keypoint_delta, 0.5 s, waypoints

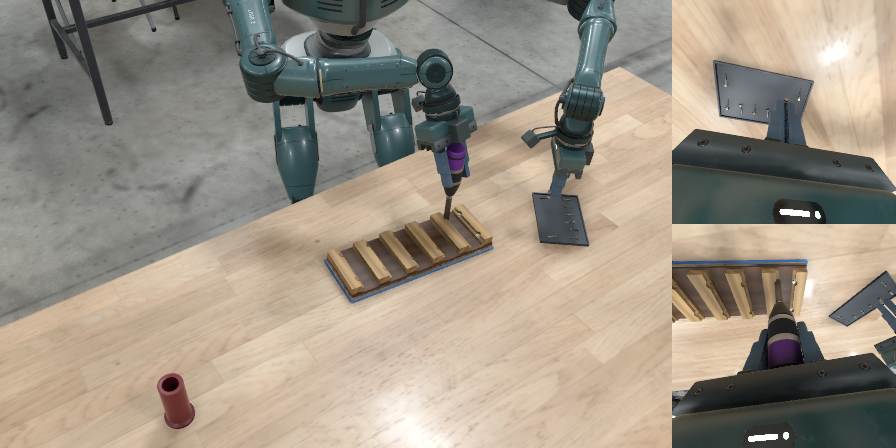R 230 806 960, 26 91 -31, 77 0 64, 36. L 458 895 1026, 0 100 -1, 13 1 99, 2. Base. Camera 949, 0 70 72, 100 -1 0

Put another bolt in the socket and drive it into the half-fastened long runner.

R500491499527500524471500478 L496499499486500502486499493 B500500500
